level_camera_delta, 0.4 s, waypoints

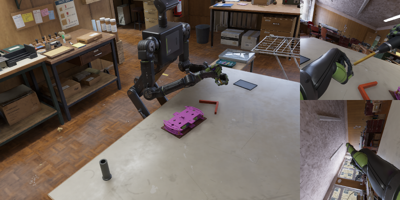R 371 675 1513, 67 -64 38, 58 12 -81, 0, tips 65 95 80, 22 41 73, 5 40 73, -12 38 72, -28 41 73. L 422 893 1591, -11 39 -91, -90 35 26, 0, tips 18 -41 106, 19 -52 107, 7 -43 69, -10 -42 61, -22 -40 55. Base. Camera 1759, -5 52 85, 100 9 0

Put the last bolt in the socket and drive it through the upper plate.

R500499500500500500500t499500499i501502496m500502496r500501496l500501499 L500500500500500500505t500508500i499490500m499500505r500500503l500500502 B500500500
